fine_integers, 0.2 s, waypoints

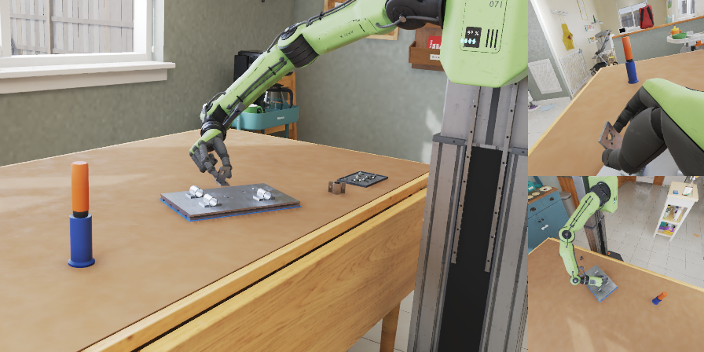R 261 -524 94, 25 72 -65, 97 -18 17, 14, tips 15 27 124, 15 66 125, 7 45 63, -10 43 56. Base. Camera 1425 336 466, -82 -52 -25, -55 83 5
26136,-52430,9381,-18869,-16979,-10156,1392,1457,2668,12407,1509,6644,12520,669,4477,6266,-1001,4285,5552,0,0,0

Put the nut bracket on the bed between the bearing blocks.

23146,-53722,7979,-19600,-15515,-9953,0,1539,3765,12129,1713,5564,12238,669,4479,6258,-997,4224,5606,-6,0,1
